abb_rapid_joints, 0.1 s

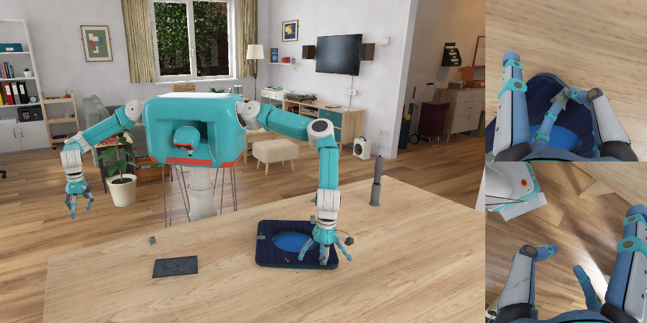R joints 25 61 -31 112 65 -95 107, 386 -366 100, 0 0 -100, 42 -91 0, 37, tips 0 -25 123, 96 0 109, 0 26 123, -94 0 111. L joints 45 78 -74 68 -81 59 8, 414 605 44, -1 -1 -100, 98 20 -1, 17, tips 0 13 123, 85 0 118, 0 -18 123, -75 0 122. Torso joints 478. Base. Camera 1389 609 703, -91 -26 -32, -27 96 -2
T_ROB_R: MoveAbsJ [24.9,60.6,-30.5,111.8,64.6,-95.0,106.5], vmax, fine, tool0;
T_ROB_R: g_MoveTo 37.4;
T_ROB_R: Set_thumb [0.0,-25.3,123.4];
T_ROB_R: Set_index [96.0,0.0,108.6];
T_ROB_R: Set_middle [0.0,25.5,123.3];
T_ROB_R: Set_ring [-93.6,0.0,110.9];
T_ROB_L: MoveAbsJ [45.0,78.3,-73.9,68.2,-81.3,59.0,8.3], vmax, fine, tool0;
T_ROB_L: g_MoveTo 17.4;
T_ROB_L: Set_thumb [0.0,13.3,123.1];
T_ROB_L: Set_index [84.8,0.0,117.7];
T_ROB_L: Set_middle [0.0,-17.5,122.5];
T_ROB_L: Set_ring [-74.9,0.0,121.9];
Set_torso [478.5];
Set_base [0.0,0.0,0.0];

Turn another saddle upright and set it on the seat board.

T_ROB_R: g_MoveTo 37.5;
T_ROB_R: Set_thumb [0.0,-25.0,123.3];
T_ROB_R: Set_index [95.6,0.0,108.8];
T_ROB_R: Set_middle [0.0,25.4,123.3];
T_ROB_R: Set_ring [-96.3,0.0,108.2];
T_ROB_L: g_MoveTo 2.6;
T_ROB_L: Set_thumb [0.0,12.3,123.1];
T_ROB_L: Set_index [85.5,0.0,117.3];
T_ROB_L: Set_middle [0.0,-15.5,122.5];
T_ROB_L: Set_ring [-75.7,0.0,122.0];
